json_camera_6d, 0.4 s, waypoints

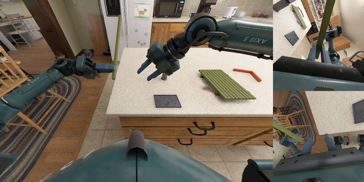R 35 -69 375, -58 41 70, 79 50 36, 43. L -99 -92 381, 100 5 -6, -5 -19 -98, 17. Base. Head 0 45. Camera 438, 0 -71 -71
{"right": {"position": [0.035, -0.069, 0.375], "rotation": [0.201, -0.768, 0.608, 0.788, 0.496, 0.365], "gripper": 0.043}, "left": {"position": [-0.099, -0.092, 0.381], "rotation": [0.056, -0.981, 0.184, -0.046, -0.187, -0.981], "gripper": 0.017}, "base": [0.000, 0.000, 0.000], "head": [0.001, 0.784]}

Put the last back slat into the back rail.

{"right": {"position": [-0.012, -0.093, 0.332], "rotation": [-0.199, -0.874, 0.443, 0.651, 0.220, 0.726], "gripper": 0.040}, "left": {"position": [-0.084, -0.103, 0.361], "rotation": [-0.231, -0.931, 0.283, -0.434, -0.162, -0.886], "gripper": 0.000}, "base": [0.000, 0.000, 0.000], "head": [-0.001, 0.784]}
